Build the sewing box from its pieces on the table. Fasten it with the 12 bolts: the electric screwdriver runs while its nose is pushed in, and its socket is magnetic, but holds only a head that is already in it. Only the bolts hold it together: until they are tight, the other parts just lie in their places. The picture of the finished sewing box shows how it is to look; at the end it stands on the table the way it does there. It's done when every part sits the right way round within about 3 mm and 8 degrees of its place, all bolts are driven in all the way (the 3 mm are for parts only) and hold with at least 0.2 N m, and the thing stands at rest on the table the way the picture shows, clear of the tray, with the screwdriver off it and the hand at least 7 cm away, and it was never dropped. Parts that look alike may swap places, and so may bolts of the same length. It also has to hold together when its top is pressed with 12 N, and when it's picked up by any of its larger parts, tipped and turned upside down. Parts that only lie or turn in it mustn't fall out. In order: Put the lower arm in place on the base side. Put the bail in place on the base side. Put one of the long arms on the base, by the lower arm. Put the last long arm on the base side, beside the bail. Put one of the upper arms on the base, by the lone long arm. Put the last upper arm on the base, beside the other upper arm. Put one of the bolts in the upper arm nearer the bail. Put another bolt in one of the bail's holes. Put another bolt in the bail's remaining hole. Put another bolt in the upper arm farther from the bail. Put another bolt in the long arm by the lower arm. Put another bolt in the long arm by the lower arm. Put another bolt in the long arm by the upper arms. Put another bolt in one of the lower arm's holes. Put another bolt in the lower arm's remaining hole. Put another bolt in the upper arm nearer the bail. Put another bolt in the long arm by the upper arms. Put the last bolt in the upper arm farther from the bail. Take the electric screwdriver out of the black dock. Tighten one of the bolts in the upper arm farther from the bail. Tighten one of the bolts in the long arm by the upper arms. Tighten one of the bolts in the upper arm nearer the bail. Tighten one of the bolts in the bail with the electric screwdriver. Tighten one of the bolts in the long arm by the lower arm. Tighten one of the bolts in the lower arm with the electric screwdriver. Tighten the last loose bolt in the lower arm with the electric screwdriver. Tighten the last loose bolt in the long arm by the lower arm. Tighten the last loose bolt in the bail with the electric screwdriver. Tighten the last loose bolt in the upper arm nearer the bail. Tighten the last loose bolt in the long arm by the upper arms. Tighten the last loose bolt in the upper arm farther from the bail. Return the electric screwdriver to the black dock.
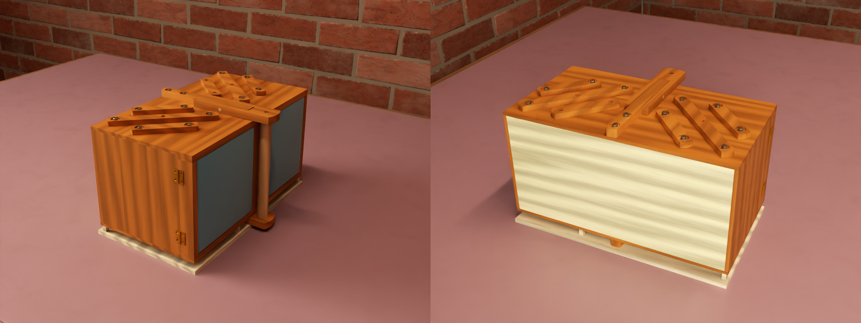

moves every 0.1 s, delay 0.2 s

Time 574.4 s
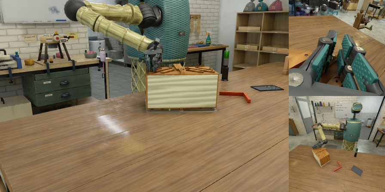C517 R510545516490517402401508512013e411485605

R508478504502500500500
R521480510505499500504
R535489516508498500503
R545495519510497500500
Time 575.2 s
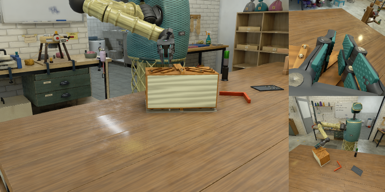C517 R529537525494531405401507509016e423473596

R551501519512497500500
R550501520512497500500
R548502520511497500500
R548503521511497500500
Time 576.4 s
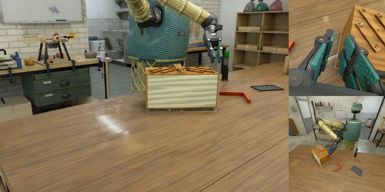C517 R590542550503571430400503499021e481449576

R522505509505498500500
R530508513507498500500
R539511518509498500500
R545513521510497501500
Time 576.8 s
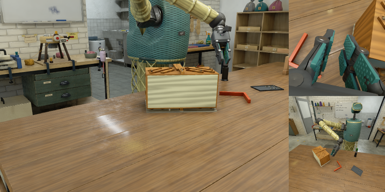C517 R600545555504577437400503498021e491449574

R546514520510497501500
R546514521511497500500e541513497
R545515522511498501500
R546517522511498501500
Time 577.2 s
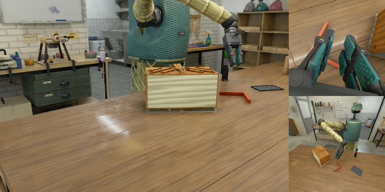C517 R619550563504586448400502495021e508451573

R548519522510497501500
R548520520510497500500
R547521519510498500500e541526503
R546522519510498501500
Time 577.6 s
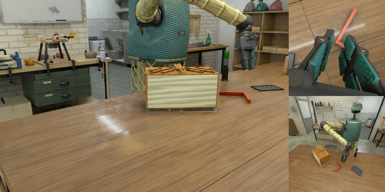C517 R638558572504593463400501492021e527457573

R545522520510497501500
R545521519510497501500
R544522518510498501500
R543523517510498501500
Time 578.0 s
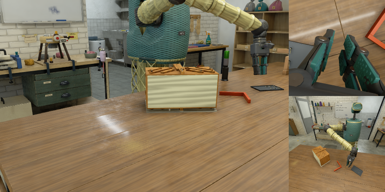C517 R658567581503597477401500489021e546468575

R541523517509498501500
R534522515508498501500
R526522511506499500500
R513521505
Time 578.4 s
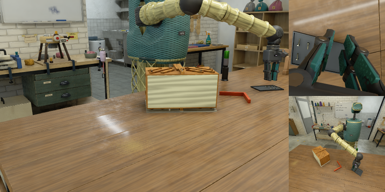C517 R677577588500600493401499486021e563481581

R504519502501500499500
R500513501
R499508500
hold
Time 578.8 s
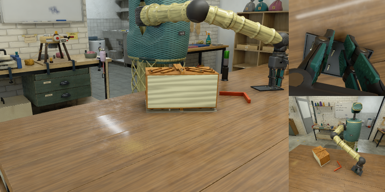C517 R684586592500600499401500485021e571489585

hold
hold
R500500500
hold
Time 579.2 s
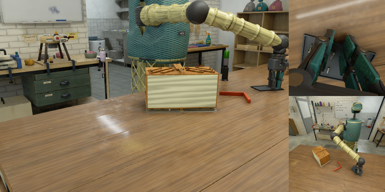C517 R684588592501600499401500485021e571490585

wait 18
R500501500500501500491
R499503501500503500500
R498505502500505501500
R499505501500505501500
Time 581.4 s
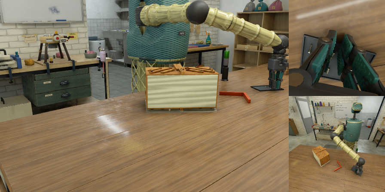C517 R684588592501600499401500486011e571490585

R501505501500503500500
R501505500
R500505500
R500503500
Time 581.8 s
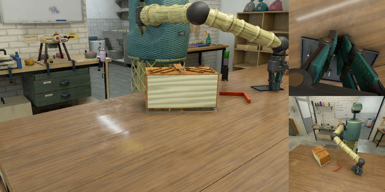C517 R684590592500600499400500492012e571491585

hold
hold
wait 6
R500502500499500500494
R500502500499500500494
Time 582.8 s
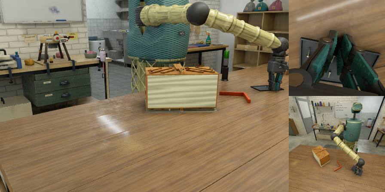C517 R684591592500600499400500492012e571492585

R500502500500500500500
hold
hold
hold
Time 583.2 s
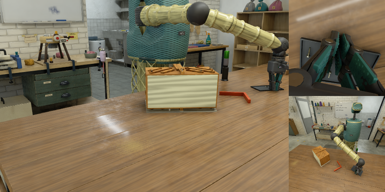C517 R684591592500600499400500492006e571492585

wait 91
R500499500
R499489500499500500500
R495478498498501500500e492487496
R485475490494504500500
R474479482491506500500
R466480477489507499500
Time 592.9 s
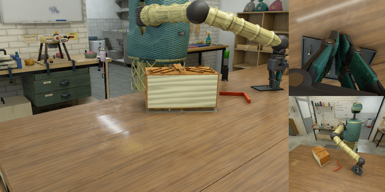C517 R683587592500600497400500493006e570489584

R461482477487508500500
R460480476486509501500
R461480475486509502500e476472493
R460481474486509502500
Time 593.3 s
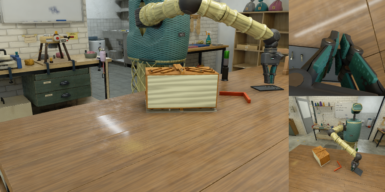C517 R670578583500598481400501503006e559476580

R459482473486509502500
R458482473486509503500
R459480473486509504500
R461480472486510504500
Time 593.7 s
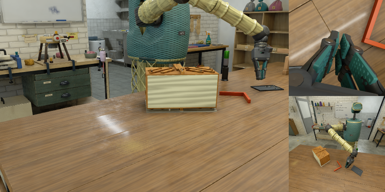C517 R652570572495592462401501516006e548464577

R464480473486510505500
R464480474486510505500
R463480475486510506500
R461481476487509506500
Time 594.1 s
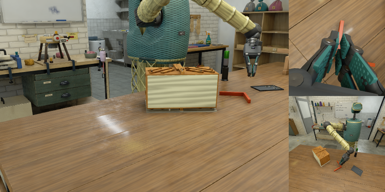C517 R635561560484582445404501529006e541454577

R462483476487509506500
R462483474487510507500
R463484474487510507500
R463483476487510508500
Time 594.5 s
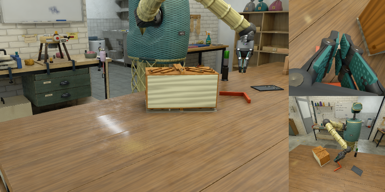C517 R619554549471569433409501541006e536447579

R463484477487510508500
R466484476487510508500
R468484475488510509500
R467484475488510510500
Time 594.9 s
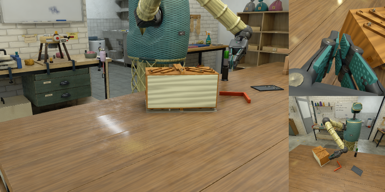C517 R603547539455552427415501553006e534443580

R467485476489509509500e507493505
R468485476489509509500e514489509
R471485477490509509500e521487513
R477491480492508508500e524492512
